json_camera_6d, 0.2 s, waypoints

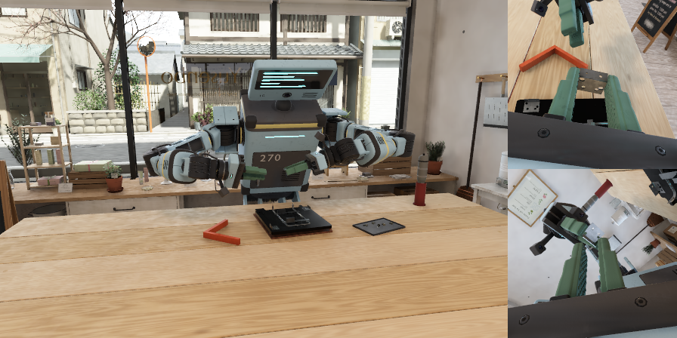R 27 18 1123, 96 10 27, -26 74 62, 14. L 121 5 1158, -95 32 3, -3 -17 98, 29. Base. Camera 1201, -1 -98 -21
{"right": {"position": [0.027, 0.018, 1.123], "rotation": [0.135, 0.667, -0.733, -0.258, 0.737, 0.624], "gripper": 0.014}, "left": {"position": [0.121, 0.005, 1.158], "rotation": [-0.324, -0.930, -0.172, -0.030, -0.172, 0.985], "gripper": 0.029}, "base": [0.000, 0.000, 0.000]}

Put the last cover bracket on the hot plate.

{"right": {"position": [0.026, 0.017, 1.123], "rotation": [0.134, 0.667, -0.732, -0.257, 0.737, 0.625], "gripper": 0.014}, "left": {"position": [0.104, 0.015, 1.152], "rotation": [-0.236, -0.868, -0.438, -0.107, -0.424, 0.899], "gripper": 0.001}, "base": [0.000, 0.000, 0.000]}
